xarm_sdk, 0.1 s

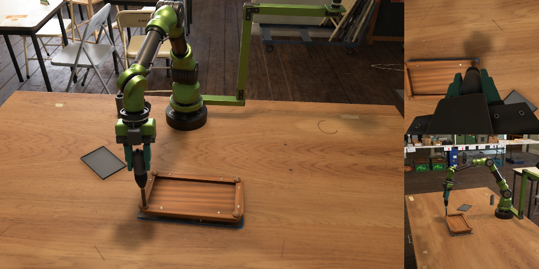R 507 -75 207, 24 2 -97, 10 -100 0, 35. Camera 1166 121 830, -79 -4 -61, -6 100 1
arm.set_servo_cartesian([507.3, -75.3, 207.0, -180.0, -13.9, 5.7])
arm.set_gripper_position(314)

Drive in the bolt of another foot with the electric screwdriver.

arm.set_servo_cartesian([506.4, -75.3, 203.2, -179.9, -13.4, 5.6])
arm.set_gripper_position(223)
